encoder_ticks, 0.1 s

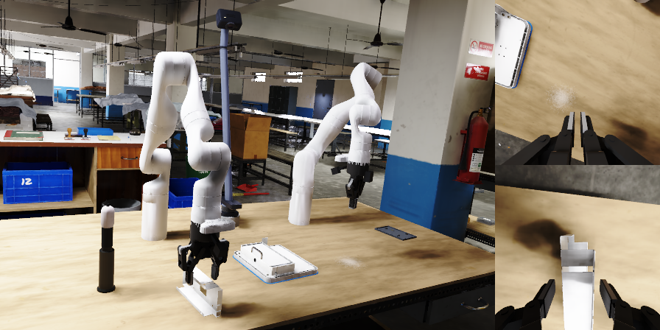R joints -7 41 -8 91 7 48 2, 568 -343 85, 0 0 -100, 11 -99 0, 64. L joints -41 30 -68 109 32 62 115, 420 287 201, 0 0 -100, -42 91 0, 8. Camera 1456 -725 551, -86 47 -18, 47 88 8
1970,2517,1954,3088,2130,2591,2071,64,1584,2389,1278,3293,2407,2756,3357,8

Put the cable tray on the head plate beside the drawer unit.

1970,2516,1954,3092,2131,2586,2071,24,1584,2389,1278,3292,2407,2756,3357,9
